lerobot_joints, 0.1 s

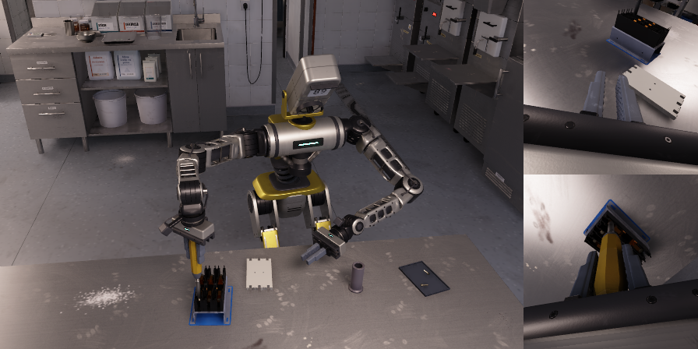R joints 110 51 -103 46 -83 100 45, 524 -488 995, 0 0 -100, -77 -63 0, 30. L joints 57 26 -85 98 -139 9 18, 457 -124 853, 34 -91 -23, -94 -35 0, 15. Torso joints 333. Base. Camera 1615 -610 1864, -84 24 -49, 28 96 0
{"right_j1.pos": 109.6, "right_j2.pos": 50.7, "right_j3.pos": -103.2, "right_j4.pos": 46.1, "right_j5.pos": -82.9, "right_j6.pos": 100.1, "right_j7.pos": 45.3, "right_grip.pos": 27, "left_j1.pos": 56.8, "left_j2.pos": 25.7, "left_j3.pos": -84.7, "left_j4.pos": 98.0, "left_j5.pos": -138.8, "left_j6.pos": 8.7, "left_j7.pos": 18.4, "left_grip.pos": 14, "t1.pos": 333.2, "forward.pos": 0.0, "left.pos": 0.0, "turn_left.pos": 0.0}

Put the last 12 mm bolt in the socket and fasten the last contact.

{"right_j1.pos": 109.2, "right_j2.pos": 50.5, "right_j3.pos": -103.1, "right_j4.pos": 45.8, "right_j5.pos": -82.8, "right_j6.pos": 99.9, "right_j7.pos": 45.3, "right_grip.pos": 0, "left_j1.pos": 56.7, "left_j2.pos": 25.7, "left_j3.pos": -84.6, "left_j4.pos": 98.0, "left_j5.pos": -138.9, "left_j6.pos": 8.7, "left_j7.pos": 18.4, "left_grip.pos": 14, "t1.pos": 333.2, "forward.pos": 0.0, "left.pos": 0.0, "turn_left.pos": 0.0}
